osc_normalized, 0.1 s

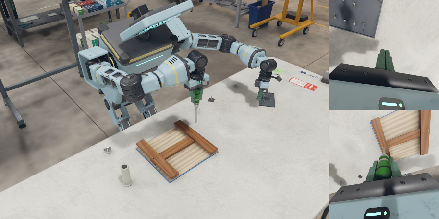R 467 48 280, 0 0 -100, -12 -99 0, 31. L 497 524 76, -1 -15 -99, 67 -73 10, 2. Base. Camera 1340 -779 1122, -65 47 -60, 61 79 -4

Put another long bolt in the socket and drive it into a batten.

[0.020, -0.036, 0.060, 0.000, 0.000, 0.000, 0.99, -0.010, -0.149, 0.017, -0.105, 0.025, 0.052, 0.99, 0.000, 0.000, 0.000]
